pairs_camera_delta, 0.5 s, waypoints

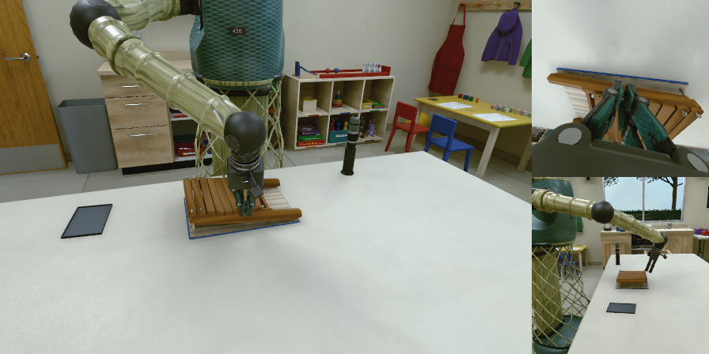R -52 70 815, -4 69 73, -100 2 -8, 6. Base. Camera 517, 2 -89 -45

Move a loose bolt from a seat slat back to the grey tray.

position x=-42 y=-35 z=-14 rotation rx=-2.7 ry=+1.6 rz=+7.9 grip=-6 | base forward=+0 left=+0 turn_left=+0.0
